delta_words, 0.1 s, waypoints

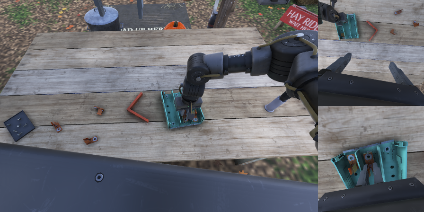R 124 632 326, -1 100 0, -98 -1 -18, 14. L -116 238 464, 0 100 0, -99 0 12, 110. Base. Head 7 60. Camera 686, 0 87 50, 100 0 0

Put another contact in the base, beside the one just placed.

R left 1 down 5 near 1 tipaway 0 close 10 L away 1 cw 1 B500500499 E499500
